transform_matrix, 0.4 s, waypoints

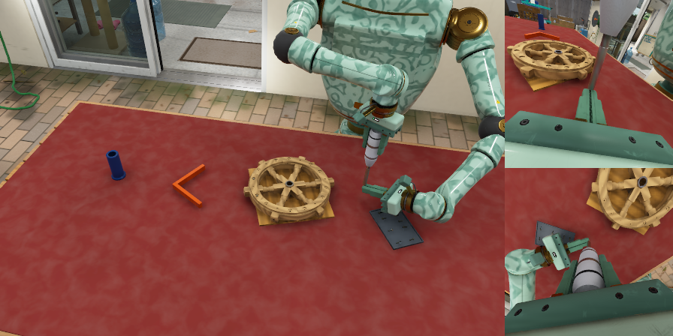R 446 81 217, 1 0 -100, -34 -94 -1, 37. L 450 93 55, -29 -92 -27, -95 30 0, 2. Base. Camera 1419 131 985, -67 -29 -68, -39 92 -1
right matrix: 0.940 -0.341 0.007 0.446 -0.341 -0.940 0.003 0.081 0.006 -0.005 -1.000 0.217; gripper: 0.037
left matrix: -0.081 -0.955 -0.286 0.450 -0.259 0.297 -0.919 0.093 0.963 0.000 -0.271 0.055; gripper: 0.002
base: 0.000 0.000 0.000

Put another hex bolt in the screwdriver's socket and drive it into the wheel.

right matrix: 0.940 -0.341 0.006 0.446 -0.341 -0.940 0.005 0.081 0.004 -0.006 -1.000 0.217; gripper: 0.027
left matrix: -0.082 -0.955 -0.285 0.449 -0.260 0.297 -0.919 0.092 0.962 -0.001 -0.273 0.054; gripper: 0.016
